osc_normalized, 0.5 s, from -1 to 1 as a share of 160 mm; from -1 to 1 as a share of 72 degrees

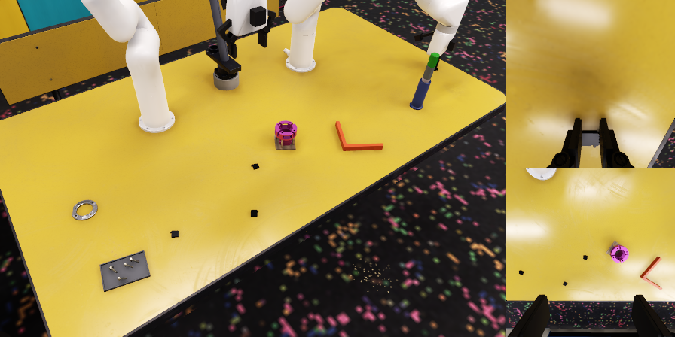R 363 -146 1136, 0 0 -100, 0 100 0, 89. L 394 763 785, 0 0 -100, -21 98 0, 20. Camera 1148 -681 1674, -56 40 -73, 57 82 1

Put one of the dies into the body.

[0.011, 0.055, -0.059, 0.031, 0.003, -0.126, 0.04, -0.003, -0.003, 0.136, 0.000, 0.000, 0.000, 1.00]
